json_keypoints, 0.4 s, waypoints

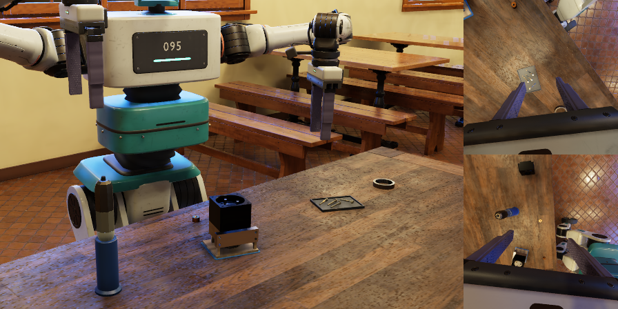R 362 -300 1090, 0 1 -100, -100 8 0, 128. L 348 310 939, 0 -1 -100, -92 40 0, 72. Base. Camera 1440 -697 1311, -79 54 -29, 56 83 2
{"right": {"points": [362.5, -301.2, 1210.0, 435.9, -306.5, 1089.8, 288.4, -294.5, 1090.3]}, "left": {"points": [348.6, 310.5, 1058.6, 306.4, 328.1, 938.5, 390.6, 291.0, 938.7]}, "base": [0.0, 0.0, 0.000]}

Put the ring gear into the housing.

{"right": {"points": [362.5, -301.0, 1210.0, 435.9, -306.4, 1089.7, 288.4, -294.4, 1090.2]}, "left": {"points": [364.6, 434.7, 987.2, 318.5, 434.6, 867.2, 410.6, 436.1, 867.2]}}
